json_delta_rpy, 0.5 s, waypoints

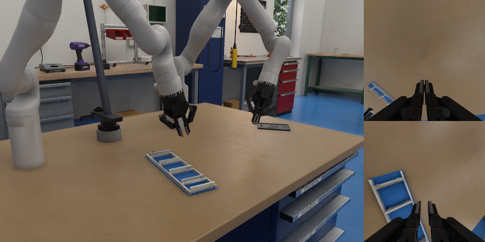R 377 71 117, 0 36 -93, 52 79 31, 14. L 416 437 98, 0 -38 -92, 74 62 -26, 2. Camera 1093 -584 408, -71 65 -26, 67 74 1

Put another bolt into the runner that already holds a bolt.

{"right": {"position": {"x": 24.4, "y": 17.4, "z": 12.8}, "rotation": {"roll": 2.9, "pitch": -14.0, "yaw": 28.7}}, "left": {"position": {"x": 29.1, "y": -116.3, "z": 17.0}, "rotation": {"roll": -6.2, "pitch": -11.4, "yaw": -19.3}, "grip": 0.00}}
